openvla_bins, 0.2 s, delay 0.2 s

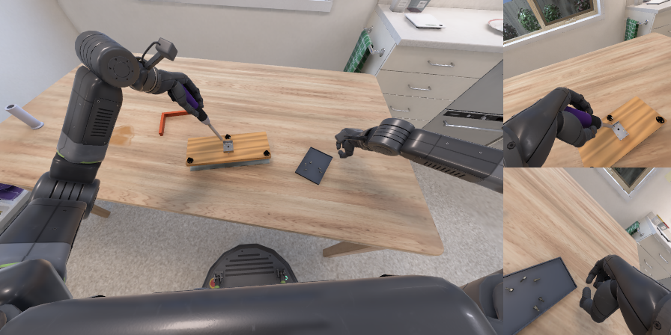R 323 -58 628, -1 53 85, 7 -84 53, 1, tips 17 36 106, 18 59 108, 7 44 74, -10 40 66, -21 39 60. L -163 -176 503, 36 53 76, -5 83 -56, 22, tips 15 -27 124, 23 -63 124, 6 -67 124, -10 -42 57, -22 -42 51. Base. Head -3 53. Camera 556, 0 -53 -85

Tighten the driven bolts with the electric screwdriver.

128 128 128 128 128 128 2 128 128 128 128 128 128 128 128 128 128 128 128 128 128 128 128 128 128 128 128 128 20 128 128 128 128 128 128 128 128 128 128 128 128 128 128 128 128 128 128 128 128
